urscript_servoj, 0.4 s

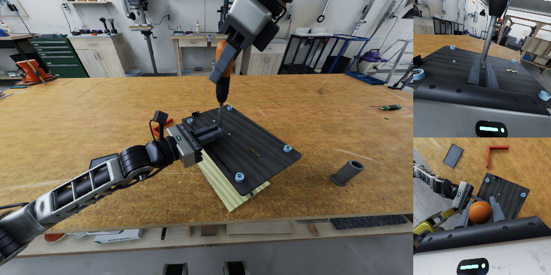R joints 142 32 -116 100 -44 61 172, 431 -40 350, 22 44 -87, 90 -44 0, 34. L joints 35 39 -55 125 -149 18 21, 420 -39 199, 48 -88 0, -88 -48 0, 12. Torso joints 324. Base. Head -2 42. Camera 124 -3 444, 74 -3 -67, -3 -100 0
servoj([2.4811, 0.5656, -2.0194, 1.7404, -0.7632, 1.0584, 3.0061]) # right
rq_move(176) # right
servoj([0.6099, 0.6744, -0.9604, 2.1889, -2.5922, 0.3198, 0.3607]) # left
rq_move(227) # left
set_torso([0.324])
set_base([0.000, 0.000, 0.0000])
set_head([-0.0341, 0.7340])

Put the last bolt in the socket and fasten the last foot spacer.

servoj([2.4839, 0.6123, -1.9392, 1.7382, -0.7002, 1.1773, 2.8600]) # right
rq_move(198) # right
servoj([0.6861, 0.7018, -0.9710, 2.2318, -2.5082, 0.4626, 0.3634]) # left
rq_move(255) # left
set_head([-0.0354, 0.7340])
